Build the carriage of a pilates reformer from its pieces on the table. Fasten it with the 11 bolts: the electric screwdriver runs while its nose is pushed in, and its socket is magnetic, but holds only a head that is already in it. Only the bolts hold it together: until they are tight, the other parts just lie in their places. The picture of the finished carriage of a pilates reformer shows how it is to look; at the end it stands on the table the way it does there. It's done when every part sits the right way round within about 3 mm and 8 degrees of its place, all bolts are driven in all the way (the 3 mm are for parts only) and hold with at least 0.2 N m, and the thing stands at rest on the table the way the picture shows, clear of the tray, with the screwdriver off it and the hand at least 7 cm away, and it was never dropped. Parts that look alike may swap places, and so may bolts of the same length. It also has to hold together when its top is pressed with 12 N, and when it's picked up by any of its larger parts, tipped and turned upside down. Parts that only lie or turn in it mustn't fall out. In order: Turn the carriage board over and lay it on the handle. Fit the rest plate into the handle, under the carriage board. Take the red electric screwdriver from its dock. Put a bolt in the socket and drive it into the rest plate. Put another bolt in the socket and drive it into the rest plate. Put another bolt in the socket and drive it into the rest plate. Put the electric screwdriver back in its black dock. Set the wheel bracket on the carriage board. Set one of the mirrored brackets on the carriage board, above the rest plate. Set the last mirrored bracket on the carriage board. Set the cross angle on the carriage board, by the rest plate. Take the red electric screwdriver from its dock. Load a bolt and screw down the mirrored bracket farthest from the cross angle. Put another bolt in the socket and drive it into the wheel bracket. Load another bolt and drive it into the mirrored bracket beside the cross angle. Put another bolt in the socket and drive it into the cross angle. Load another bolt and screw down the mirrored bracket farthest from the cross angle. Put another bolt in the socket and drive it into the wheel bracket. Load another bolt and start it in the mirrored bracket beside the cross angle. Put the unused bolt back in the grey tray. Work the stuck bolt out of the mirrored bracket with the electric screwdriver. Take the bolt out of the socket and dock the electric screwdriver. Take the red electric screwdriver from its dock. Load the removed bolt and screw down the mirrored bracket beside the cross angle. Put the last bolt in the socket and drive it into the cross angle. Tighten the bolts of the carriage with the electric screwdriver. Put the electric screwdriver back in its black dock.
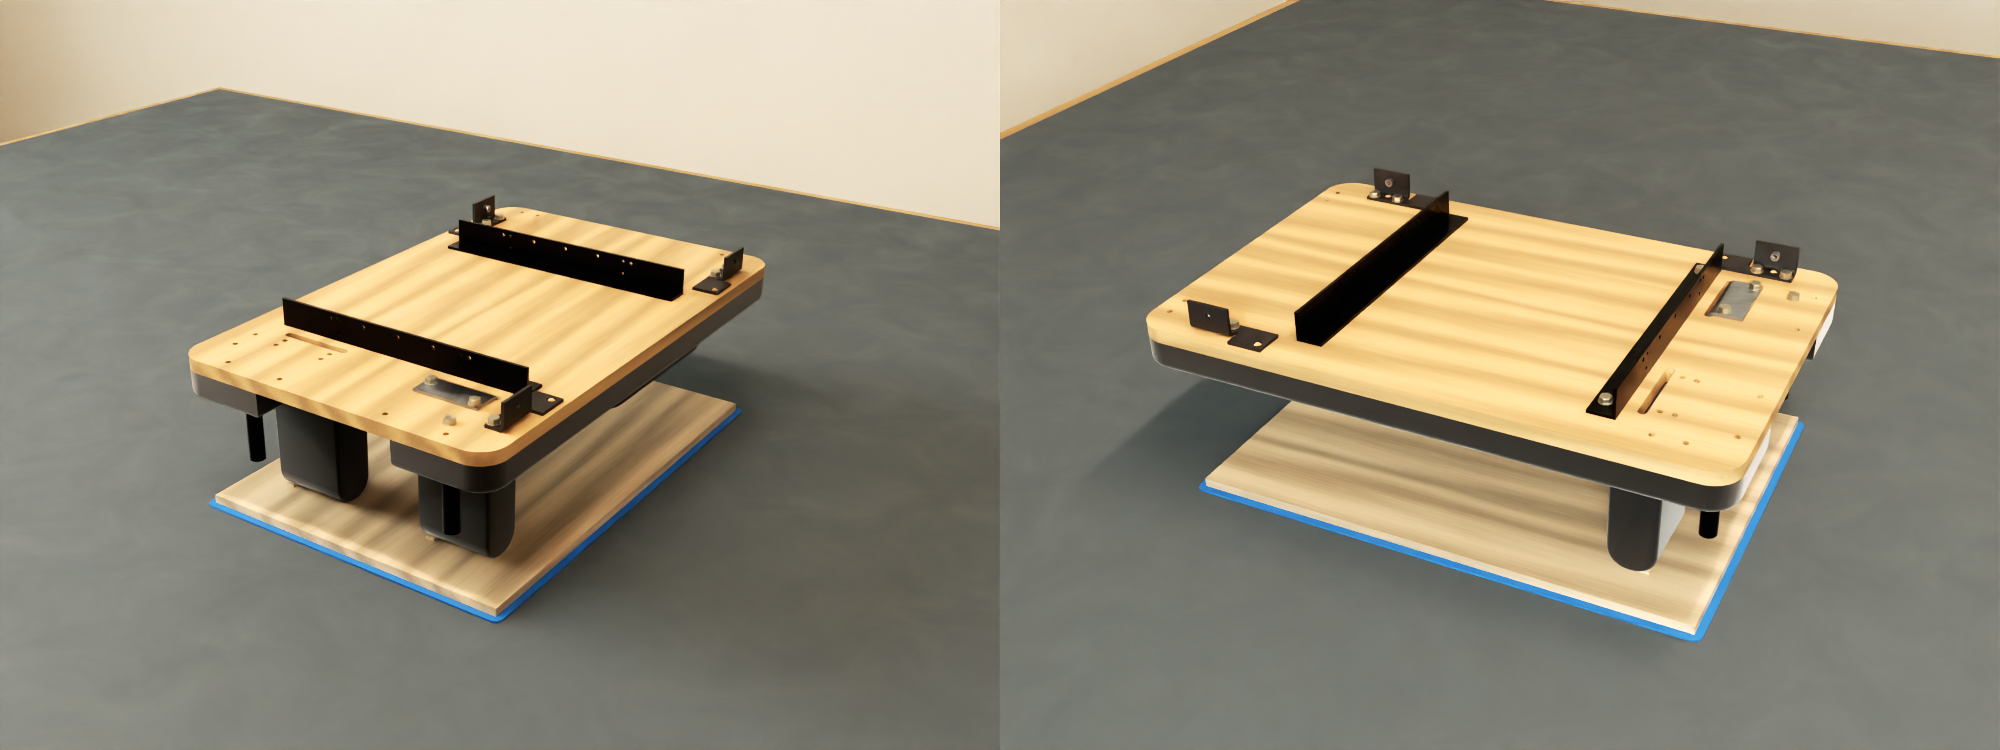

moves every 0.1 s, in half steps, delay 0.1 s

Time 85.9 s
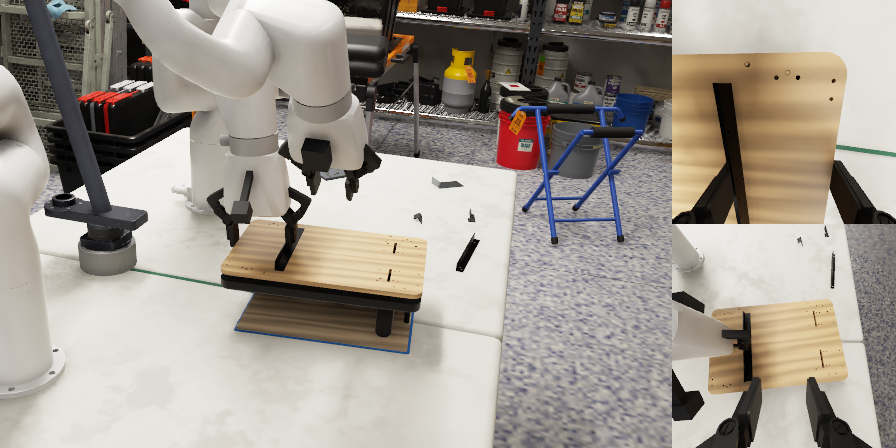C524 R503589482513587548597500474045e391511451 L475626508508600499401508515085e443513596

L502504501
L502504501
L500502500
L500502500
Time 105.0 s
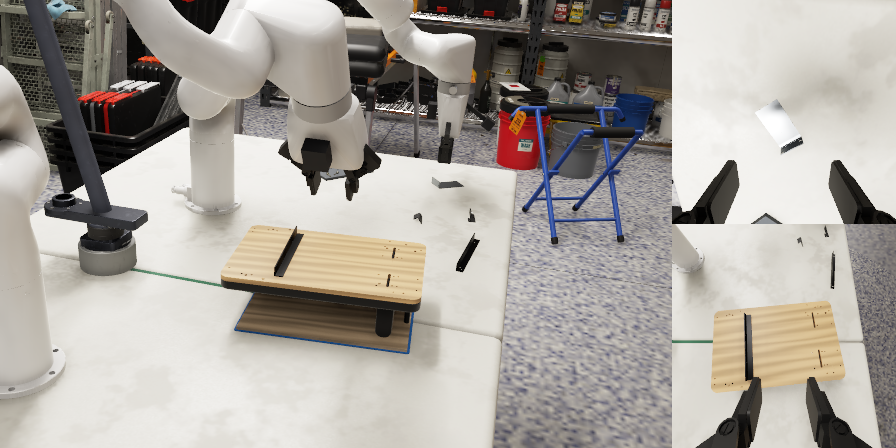C524 R503589482513587548597500474045e391511451 L572633661500600500492499400071e487530614

L495504497500438500460
L494506499500430500460
L495506497500426500460
L495504497500426500467
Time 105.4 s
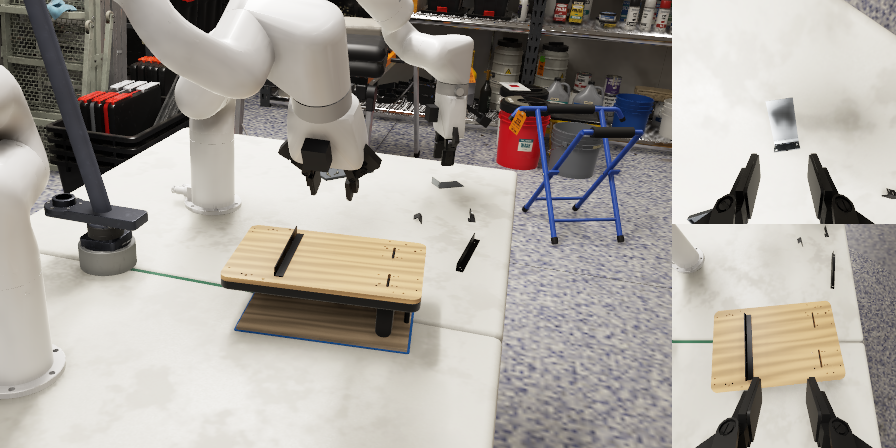C524 R503589482513587548597500474045e391511451 L572634660500600499534499406039e488531611

L494504499500426500500
L494506499500426500500
L494504499500426500500
L495504497499426502500e507508476
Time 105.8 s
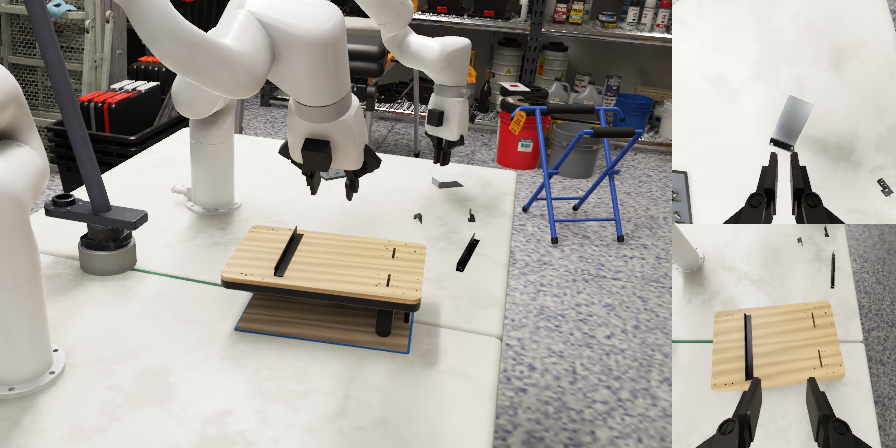C524 R503589482513587548597500474045e391511451 L570635660500600499578499437011e488531608

L495504497499426502500
L495504497500426500500
L494502499502424501500
L495508497500430500500
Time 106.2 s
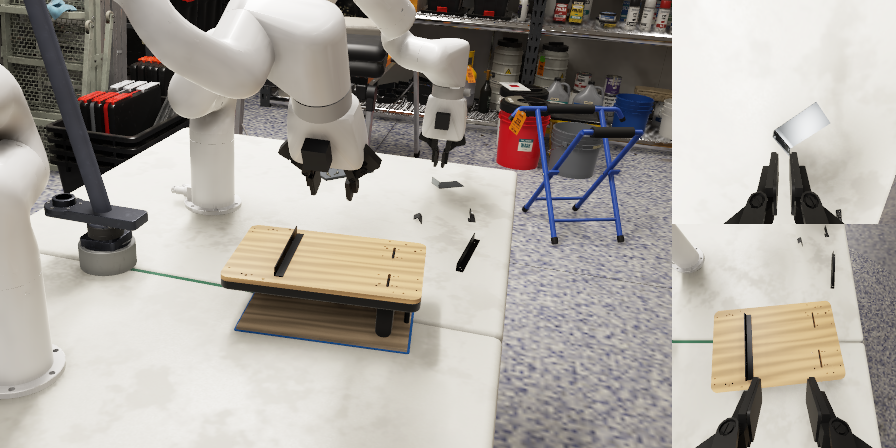C524 R503589482513587548597500474045e391511451 L569636659500600500600500494011e489533603

L496514495500438500500
L495516501500450500500
L499518497500466500500
L498522499500478500500
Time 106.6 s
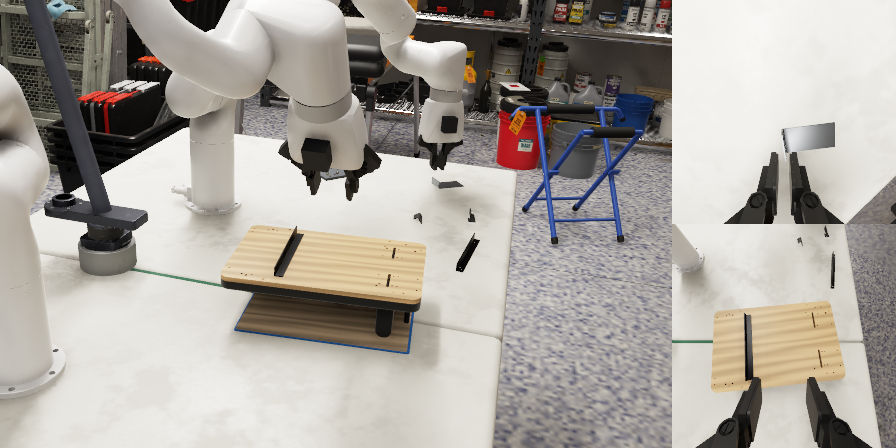C524 R503589482513587548597500474045e391511451 L569638659501600499596500529011e491535601

L498520499500488500500
L500514500
hold
hold
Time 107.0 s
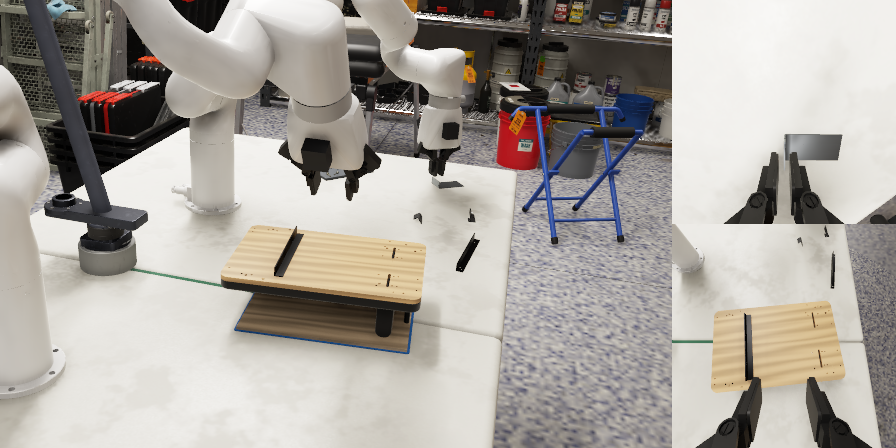C524 R503589482513587548597500474045e391511451 L568642659500600500593500537011e492536601

hold
hold
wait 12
L500506500
L501512498502500501500
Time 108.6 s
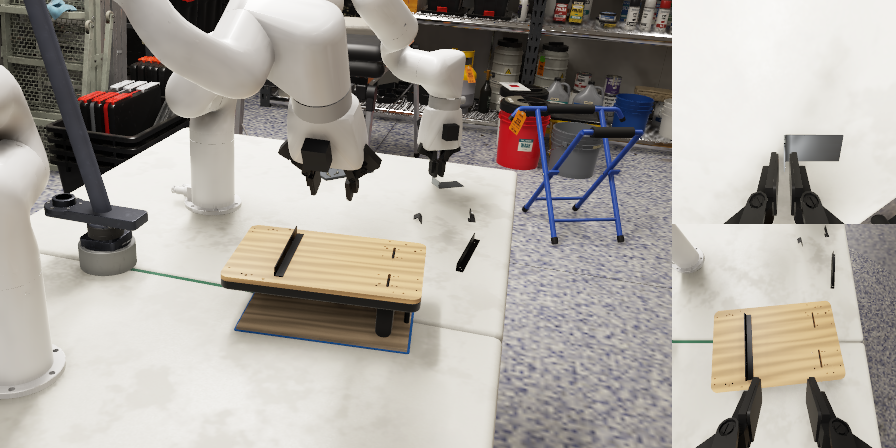C524 R503589482513587548597500474045e391511451 L569642659501600500593500536011e492536601

L499520497
L502522497503502499500
L500520500
L500516500
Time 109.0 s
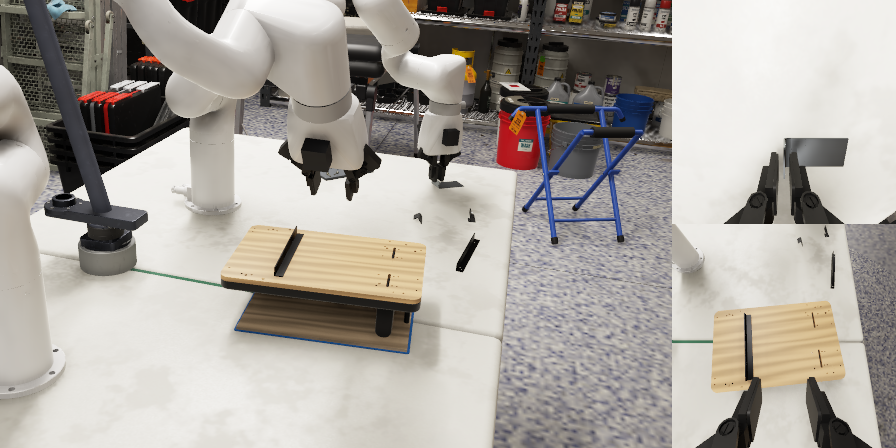C524 R503589482513587548597500474045e391511451 L569647658500600501594499535011e494538600

L501508503
hold
L501500498
hold
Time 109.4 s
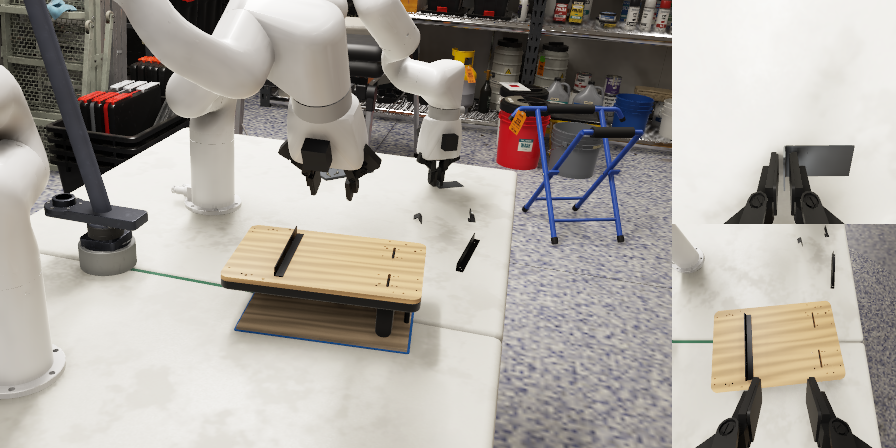C524 R503589482513587548597500474045e391511451 L569648659500600501593499535011e494539600

L500498500500500500489
L500500500
hold
hold
hold
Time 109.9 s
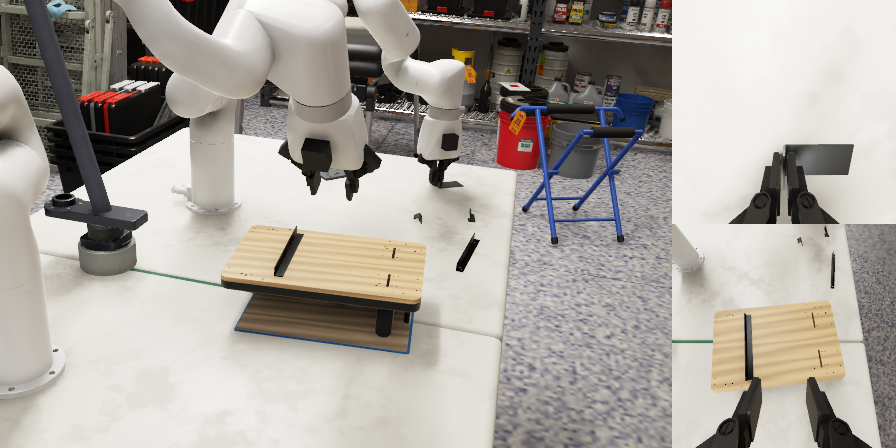C524 R503589482513587548597500474045e391511451 L569648659500600501593499536001e494539600

hold
hold
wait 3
L500496500
L500490500
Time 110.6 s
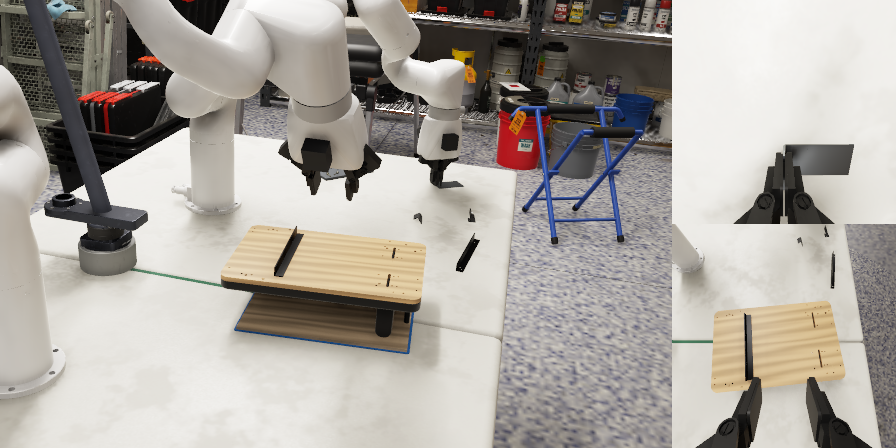C524 R503589482513587548597500474045e391511451 L569648658500600501593499535001e494538600

L500480500
L500472500
L500468500
L499472502
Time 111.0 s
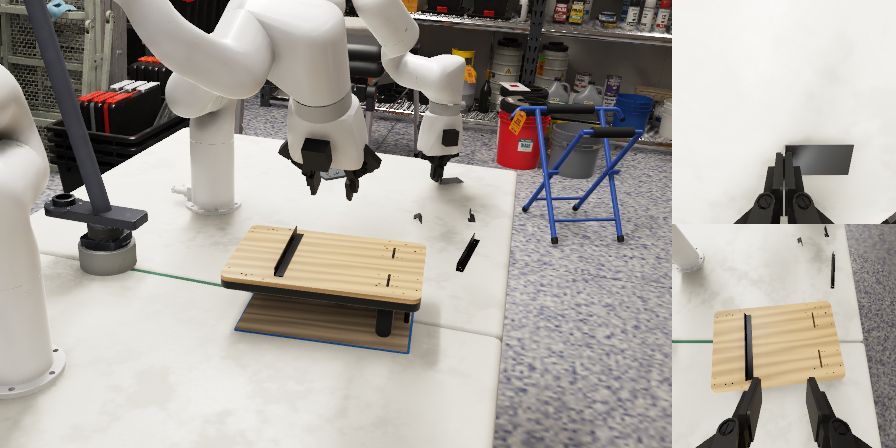C524 R503589482513587548597500474045e391511451 L569643658501600501593499535001e492536600

L500482500
hold
hold
hold
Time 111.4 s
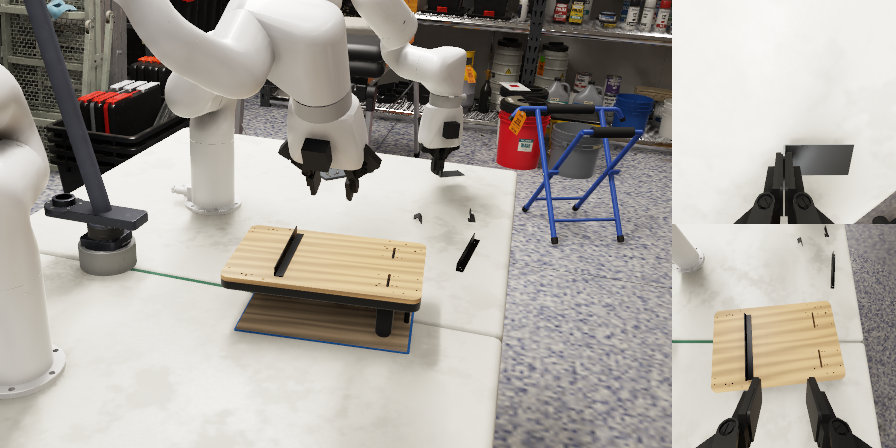C524 R503589482513587548597500474045e391511451 L569640658500600501593499535001e491535600

hold
hold
hold
L500498500
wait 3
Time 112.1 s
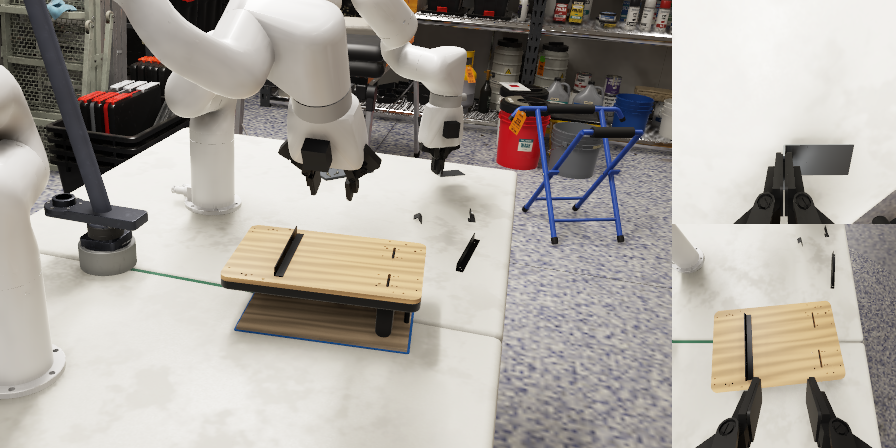C524 R503589482513587548597500474045e391511451 L569640658500600501593499536001e491535600

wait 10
R502500501500500500505
R501490505498506499500 L500494500
R500474512497512501500 L498484499
R499450522497522501500 L497472494499498502500
R500436528496534502497 L492466486498498503500
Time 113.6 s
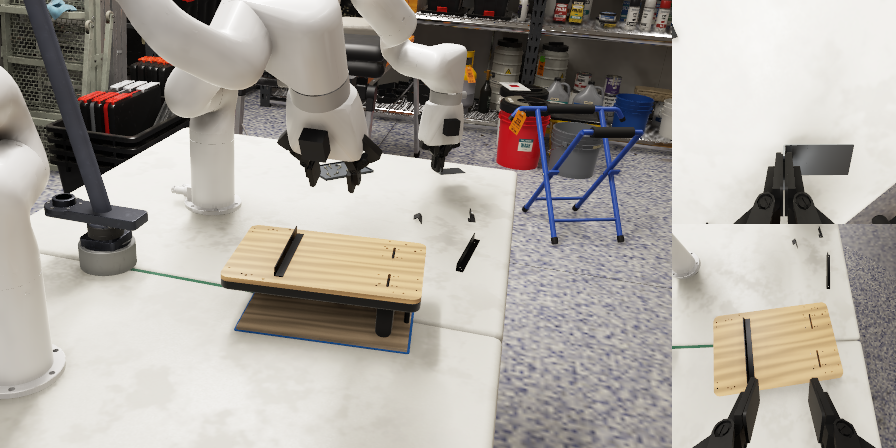C524 R503584484516587546594500466050e387512451 L568637658500600501593500536001e490534600

R499426538495544501500 L486462469498500508500
R498432540494552503500 L481460452496500511500
R498454547493558505507 L474468432494500515500e473484478
R496484551492562507500 L466474418494498519500
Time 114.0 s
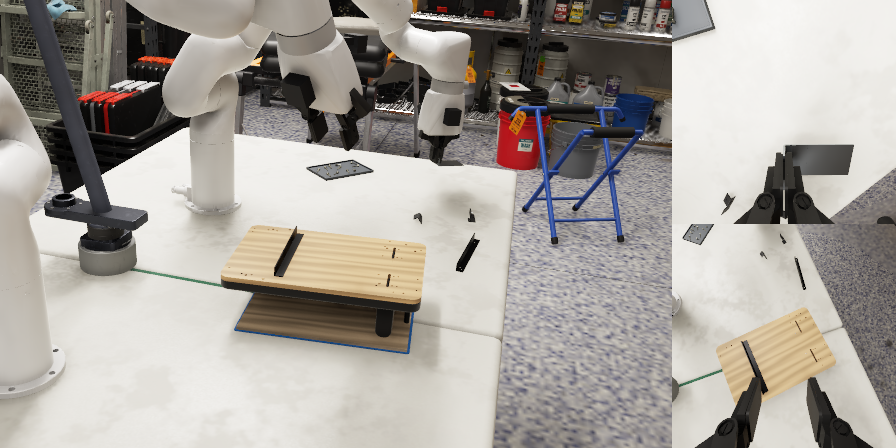C524 R502570493529590533575500434047e379513453 L565629649494600498593506536001e484529597

R497518546494558506500 L461480407493498521500
R501536542495552504500 L461478407493498521500
R506550531497538505500 L461476407492498523500
R508550526499522502500 L461472402490498522500
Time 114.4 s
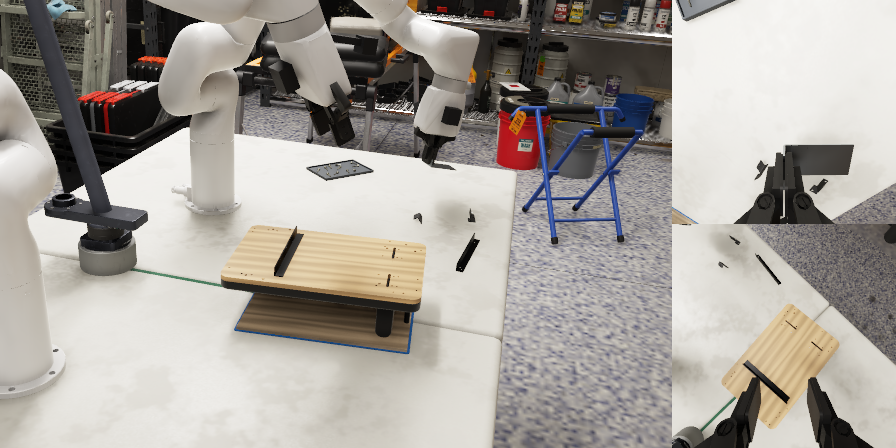C524 R502577502534592517545500411047e380513458 L556624627478597492590524537001e479526593

R511544513500510500500 L462470400490500522500
R512538511 L461476402492500523500
R512528507 L463478399492498523500
R509522505 L463478399491498520500
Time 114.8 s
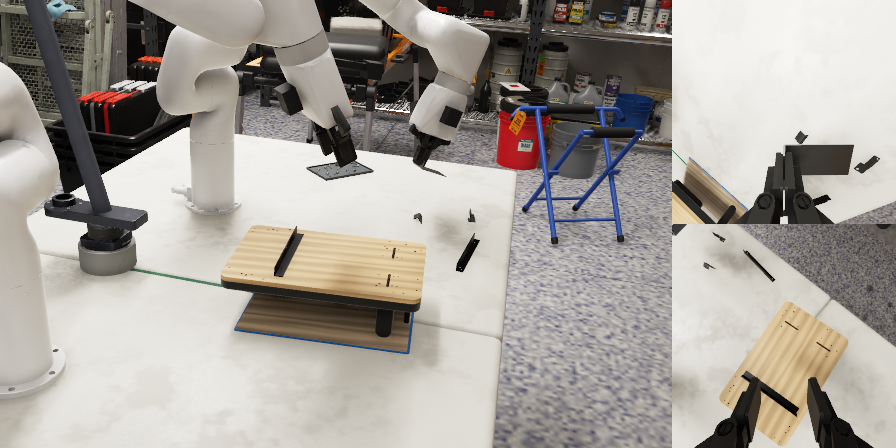C524 R504584504535592516543500409047e385512458 L549619608465593486586537536001e474524591

R505510503 L464478401491498520500e493502484
L460480404490498522500
L460480404490500522500
L460478408491498520500
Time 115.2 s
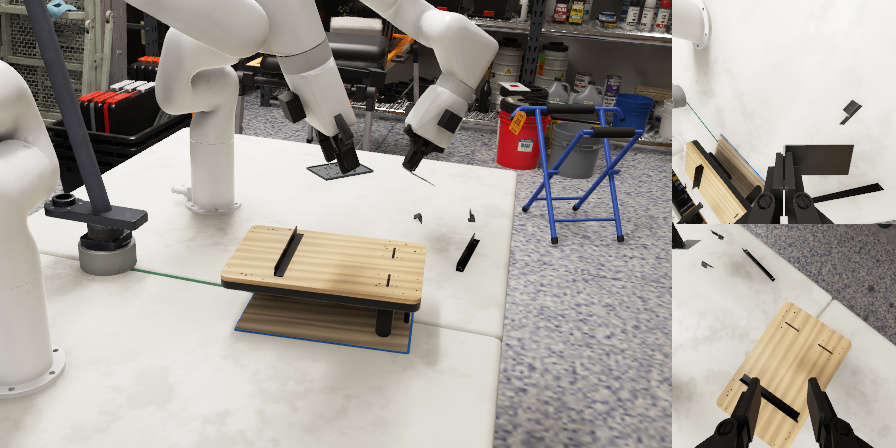C524 R505586505535592517543500410047e386512458 L541614586452585479578553534001e473524589

L461476399490498522500
L462476405490498522500
L465472404490498522500
R500500500 L464472406491498520500
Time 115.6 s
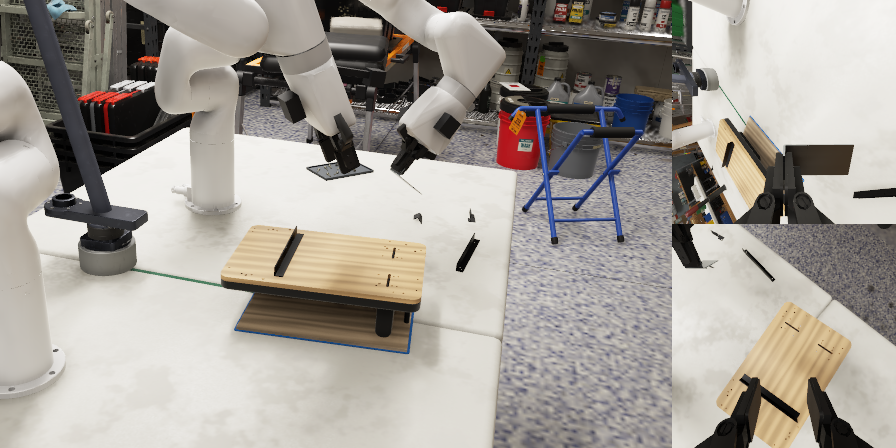C524 R505586505535592517543500410047e386512458 L534609568441577474570564531001e472525586

L460472404491498520500
L459474406491498520500e501510478
L461476407491498520500
L462478405488498521500
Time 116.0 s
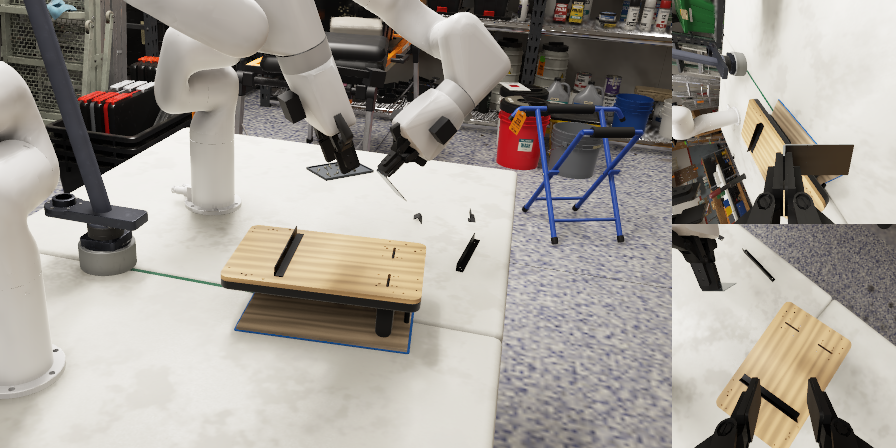C524 R505586505535592517543500410047e386512458 L526604548432566469560575528001e472526582

L461476402488498521500
L463476408491498520500
L463474408491498520500
L463474408489498519500
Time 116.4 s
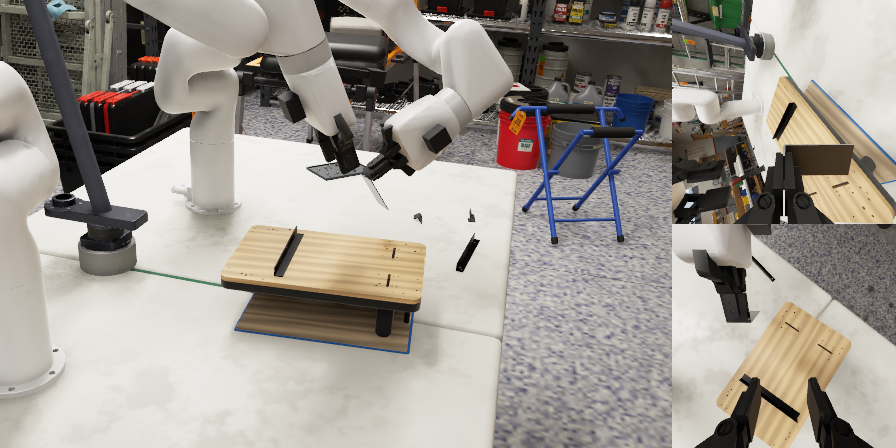C524 R505586505535592517543500410047e386512458 L519598527423553464548585522001e474529579

L464478417490498517500
L468478427491498516500
L476484445495498513500
L484488459495498509500
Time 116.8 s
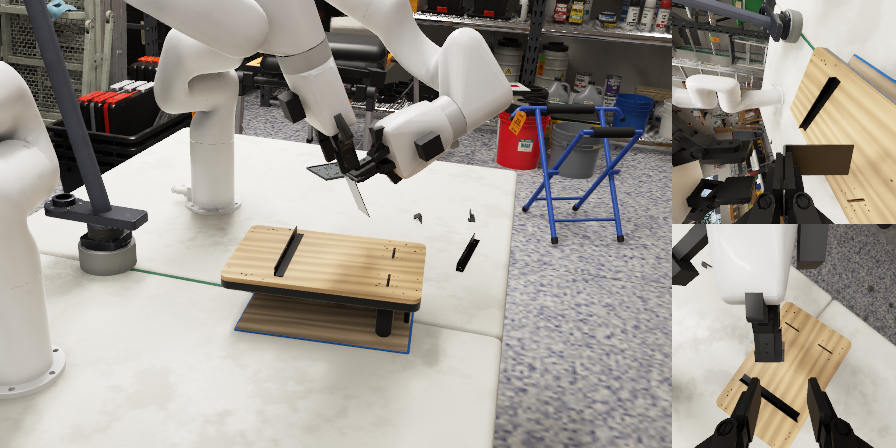C524 R505586505535592517543500410047e386512458 L512594512418542460538591518001e474531576

L492494474497498505500
hold
hold
hold
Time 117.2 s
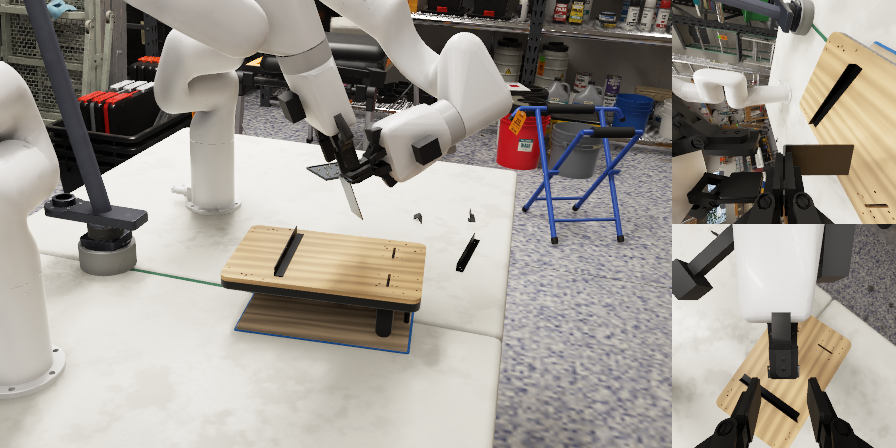C524 R505586505535592517543500410047e386512458 L511593508418539459535592517001e475532575

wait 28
R500502500
R502506501
R504512500
R508518502503500499500
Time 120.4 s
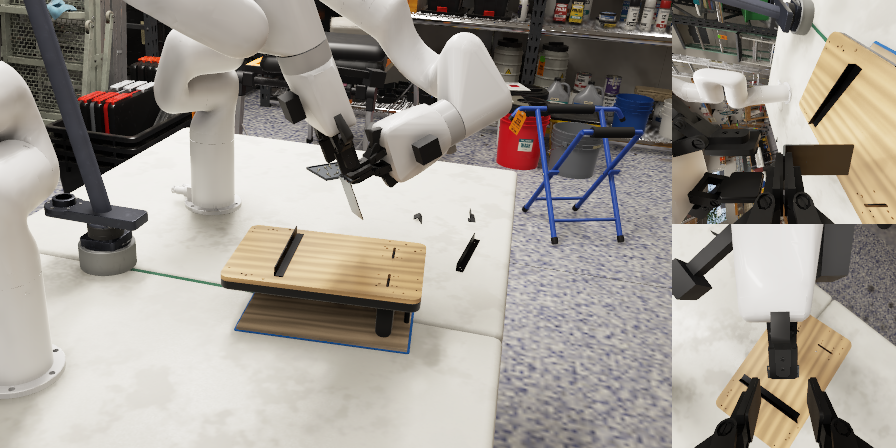C524 R505586505535592517543500410047e387512458 L511593508418539459536592517001e475532575

R510520503
R510522503501498498500
R507518504
R505516503
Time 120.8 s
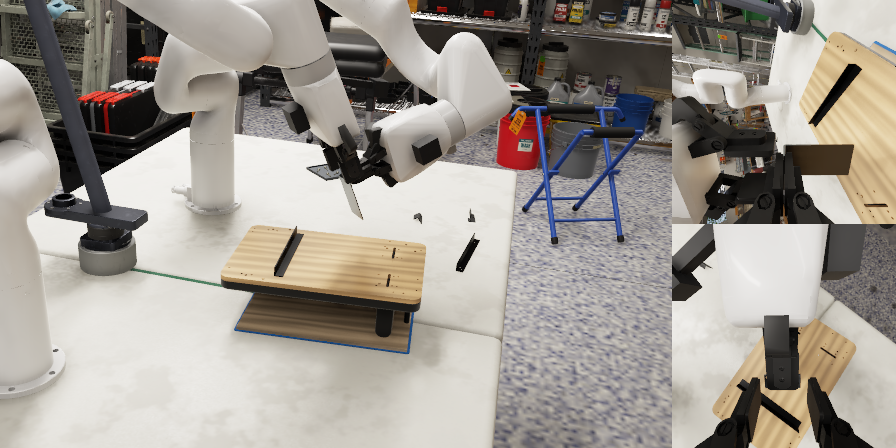C524 R507591506535592518543501410047e390512458 L511593508418539459536592517001e475532575

R503508502
R503504499
hold
R500500500500500500460
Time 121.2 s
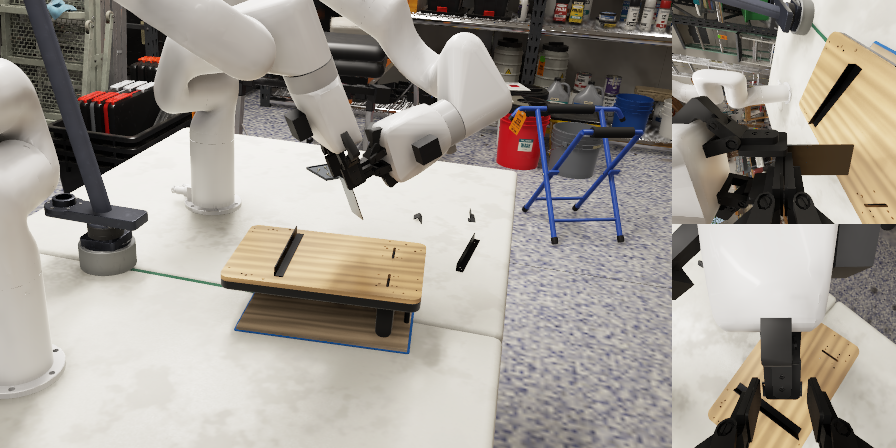C524 R507592506536592518543501410047e391512458 L511593508418539459536592517001e475532575

R500500500500500500460
R500500500500500500460
R501500498500500500460
hold
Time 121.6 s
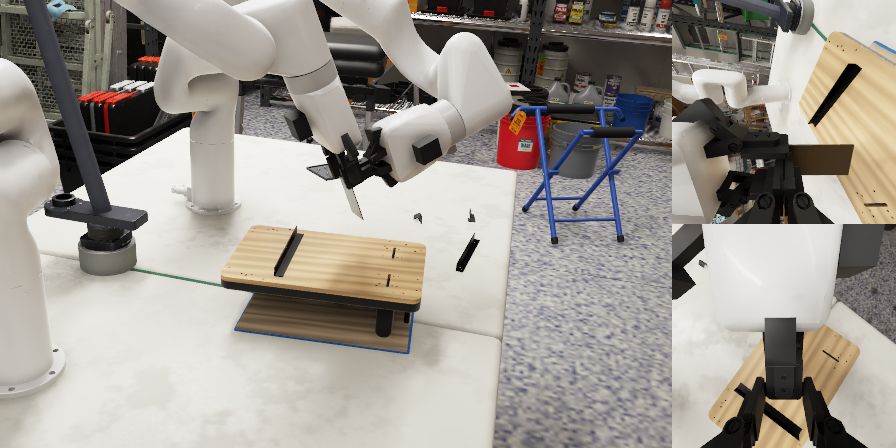C524 R507592506536592518544501410038e391512458 L511593508418539459536592517001e475532575

hold
R501500498
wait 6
L499500502500500500514
L499500502500500500505
hold
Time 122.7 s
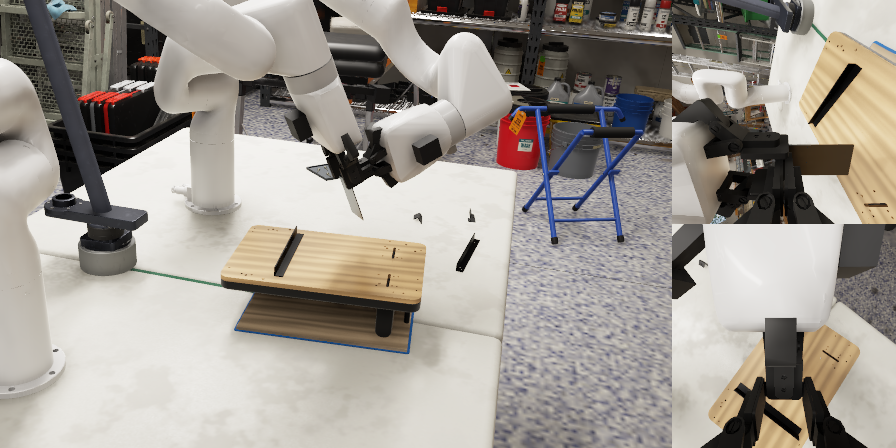C524 R507592506536592518544501410038e391512458 L511593508418539459536592517001e475532575

hold
L501498498
L508494502
L518490508
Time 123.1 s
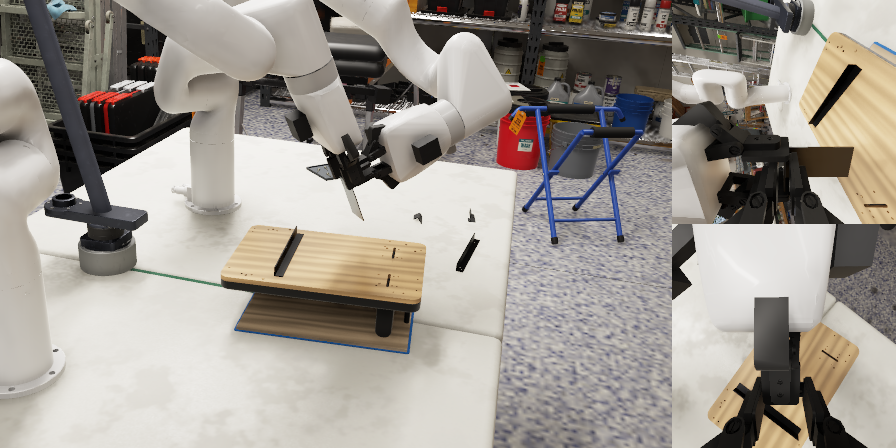C524 R507592506536592518544501410038e391512458 L511593508418539459536592517011e475532575

L532486516
L537482519e522518498
L532484516
L524488511
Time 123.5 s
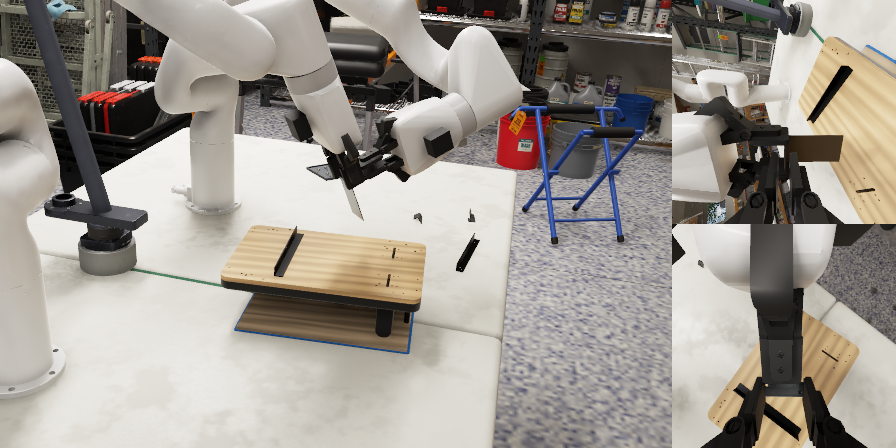C524 R507592506536592518544501410038e391512458 L518589512418540459536592517011e479535575

L512494507
hold
hold
hold
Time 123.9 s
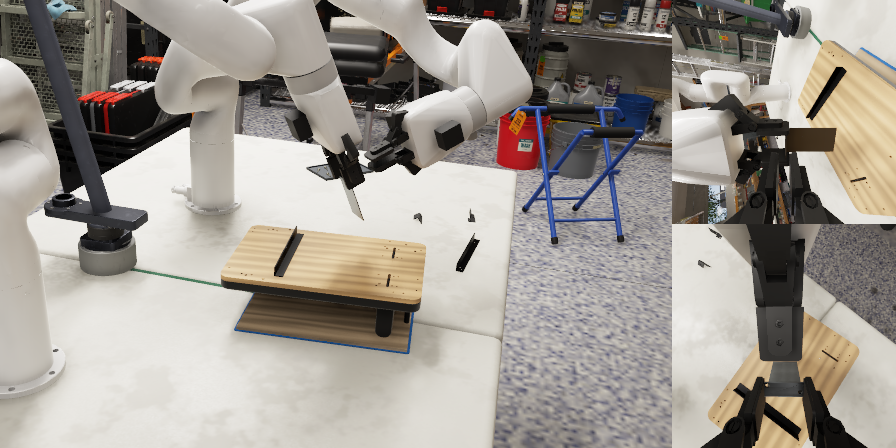C524 R507592506536592518544501410038e391512458 L520588513418539459536592517011e480536576

hold
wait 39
L502500508
L507500520
R506500501500506504500 L514500540
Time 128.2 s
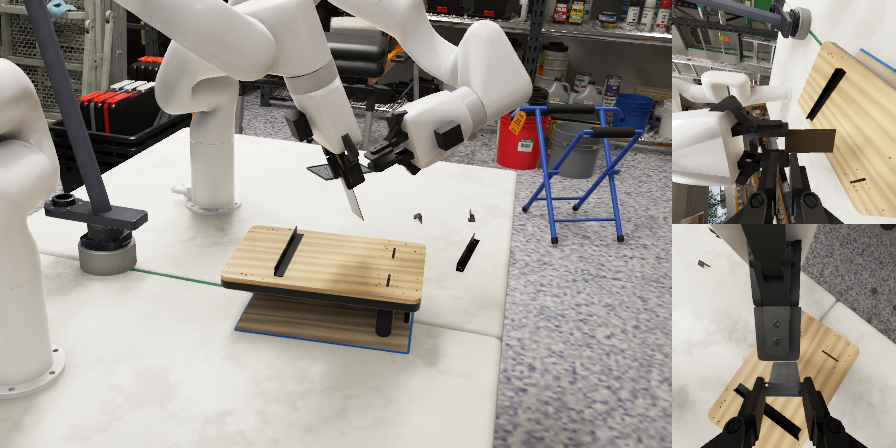C524 R507592506535592518543501410038e391512458 L521589516418539459536592517011e480535576

R517500503498514508500 L517500556
R534502505496524516500 L523502573
R547502511493534521500 L525502586
R563502511493546528500 L526502588
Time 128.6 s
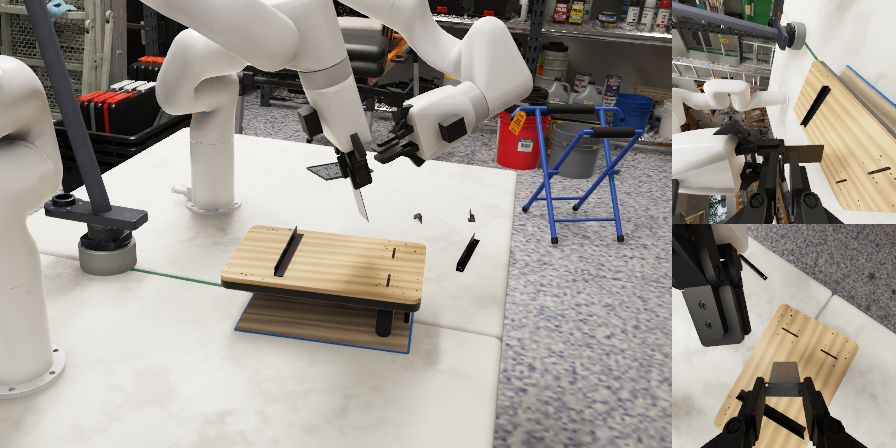C524 R515593508526596508524502403038e404512458 L525589532418539459536592517011e482534581

R569500512496552532500 L523498577
R568508509497550533500 L517500558
R560514509499542530500 L514500545
R542524508500530521500 L507502525
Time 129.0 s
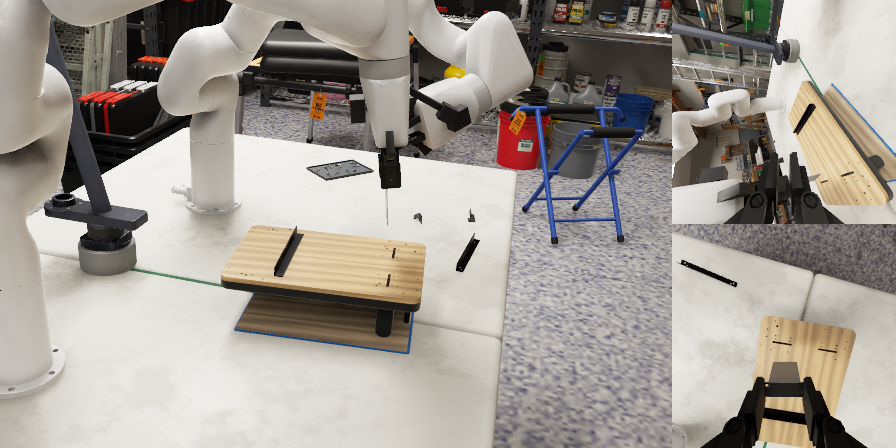C524 R528595510505600501490501401038e431520457 L528589544418539459536592517011e485534584

R527528506501520510500 L504500509
R514532508501510505500
R505530503
R501524503
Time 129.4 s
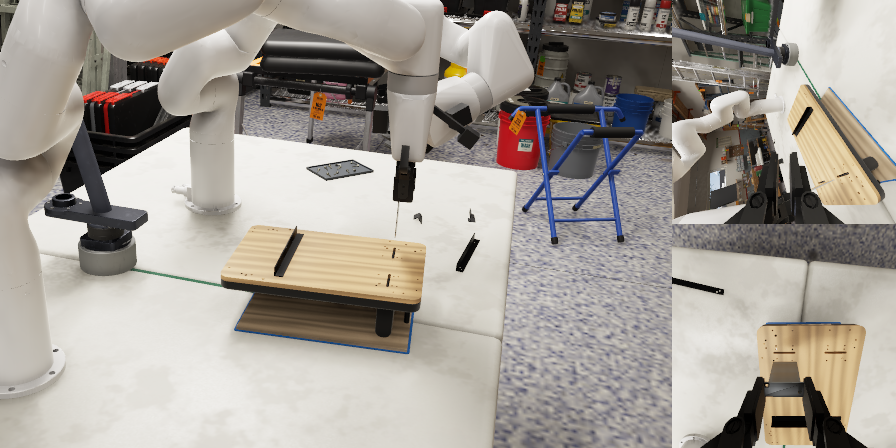C524 R531600511501600501483501401038e438525458 L529589544418539459536592517011e485535585

R499518502
R501510498
hold
hold
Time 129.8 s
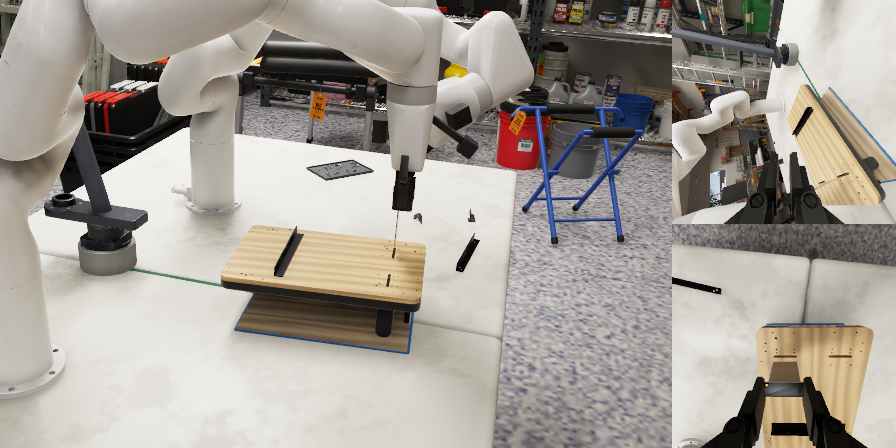C524 R531603511502600501483501401038e439525458 L529589544418539459536592517011e485535585

hold
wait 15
R500502500
R499504502496500500500
R500510504493500501500
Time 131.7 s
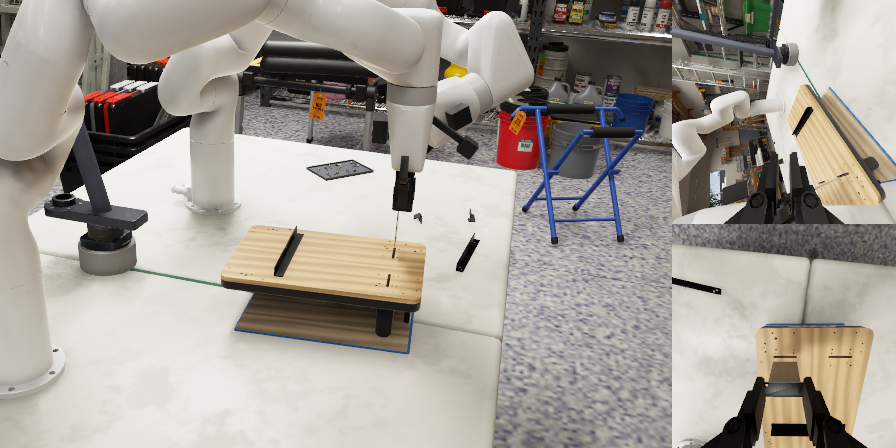C524 R531604511502600499483500401038e439525458 L529589544418539459536592517011e485535585

R500514509491500500500
R501516505490502501500
R501512507493500501500
R500508504493500501500
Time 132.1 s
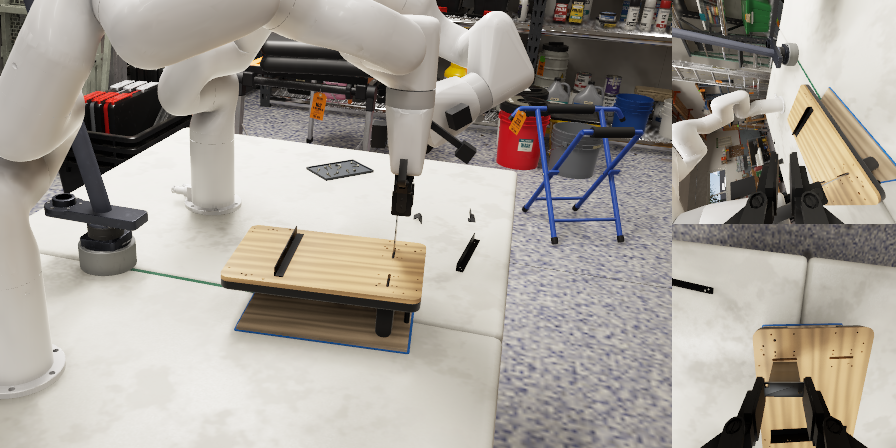C524 R531606513501600494483494402038e441528460 L529589544418539459536592517011e485535585

hold
hold
hold
hold
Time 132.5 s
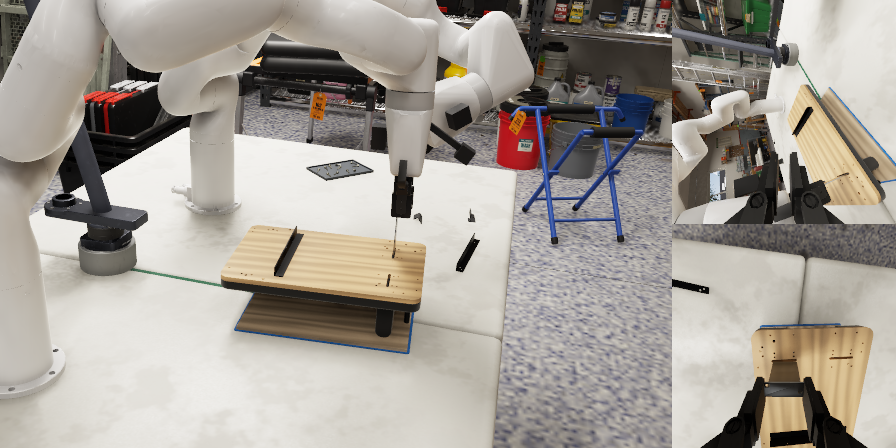C524 R531607513501600492483492402038e441528461 L529589544418539459536592517011e485535585

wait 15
R501502498
R501504498502500501500
R499510497
R499512497
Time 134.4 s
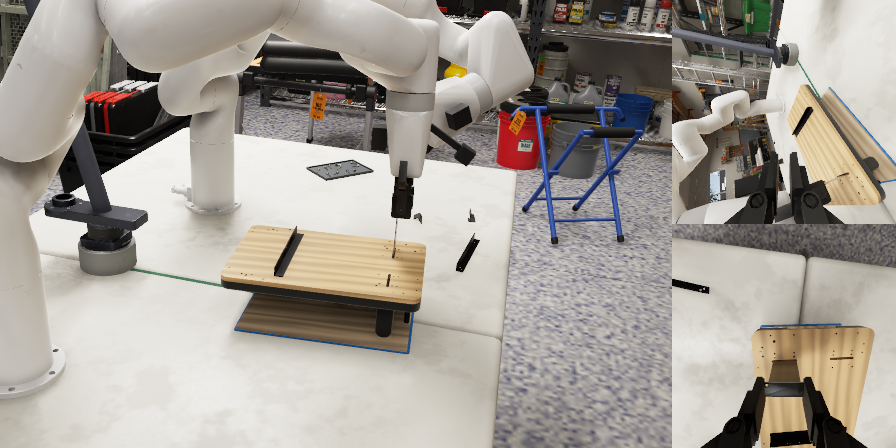C524 R531608512501600493483493402038e442528461 L529589544418539459536592517011e485535585

R498510499
R501506498
hold
hold
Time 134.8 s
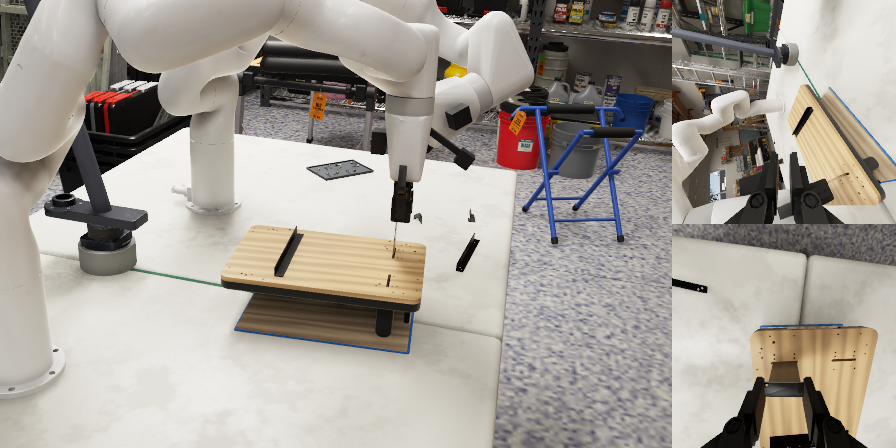C524 R531609512501600493483493402038e442528461 L529589544418539459536592517011e485535585

hold
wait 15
R500500500
R502502501
hold
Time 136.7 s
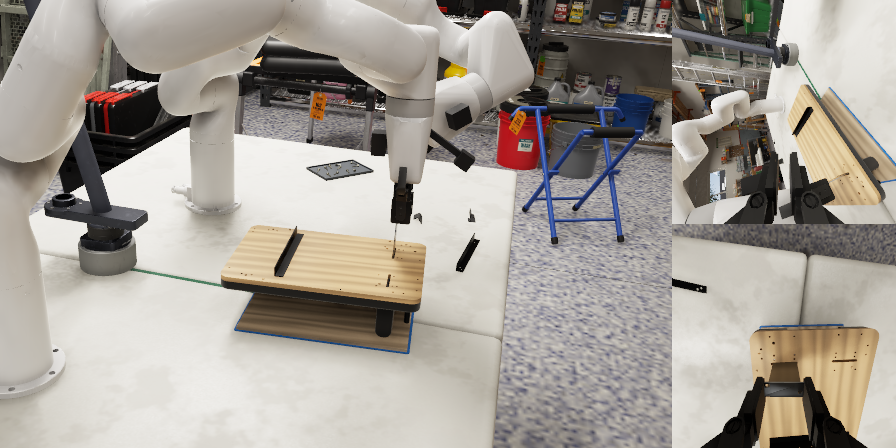C524 R531610512501600493483493402038e442528461 L529589544418539459536592517011e485535585

R502502501
R502500501
R500502500
R498502499
R497502501
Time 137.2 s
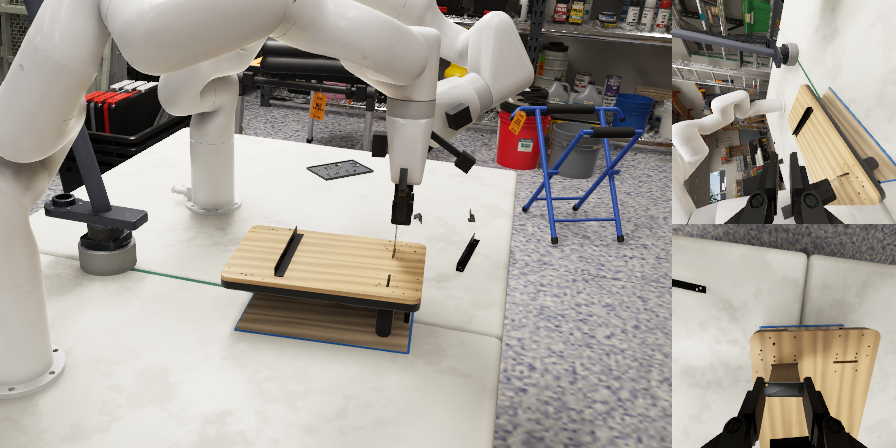C524 R531610512501600493483493402038e442529461 L529589544418539459536592517011e485535585

R497502501
hold
hold
R500504500500500500500
R502504501
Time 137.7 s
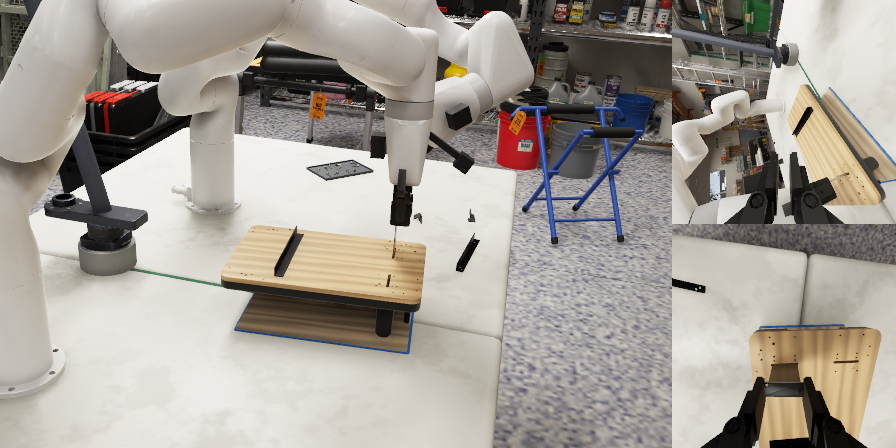C524 R531610512501600493483493402038e442528461 L529589544418539459536592517011e485535585

hold
R502504501503500499500
R500502500
R499502497505500499500
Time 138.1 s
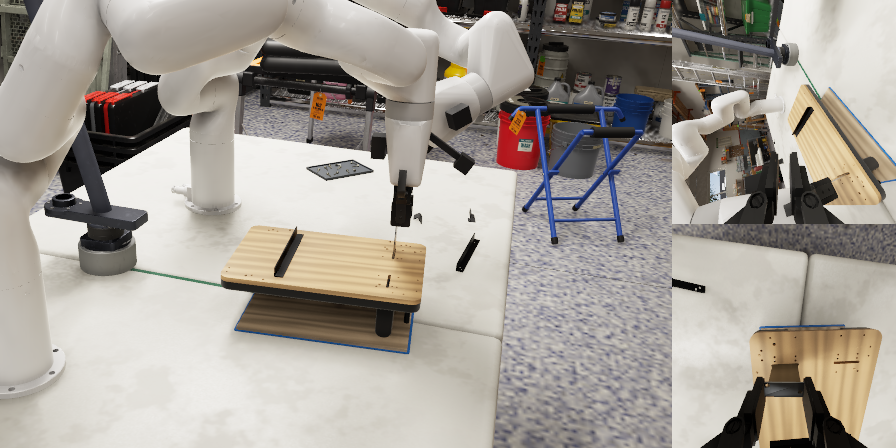C524 R531611512501600493483494402038e442528461 L529589544418539459536592517011e485535585

R500500496508500498500
R499498493508500498500
R500498496507500499500
R500500496505500499500
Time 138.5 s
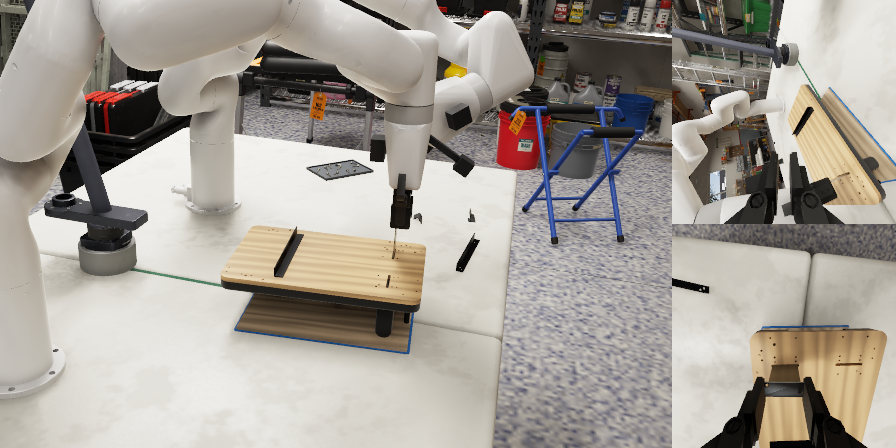C524 R531611512502600498483499401038e440527459 L529589544418539459536592517011e485535585

R500502496504500500500
R499500497503500499500
hold
hold
